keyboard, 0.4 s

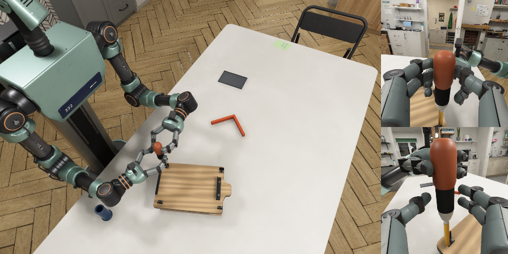R -170 879 462, 74 -1 67, 67 0 -74, 43, tips 0 -30 145, 12 29 146, -12 30 147. L -164 831 468, -46 4 -88, -89 -1 46, 27, tips 0 22 145, 12 -23 146, -12 -23 146. Base. Camera 1088, -4 83 56, 100 5 0

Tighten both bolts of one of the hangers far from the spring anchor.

R> r4 s1 L> r4 x15
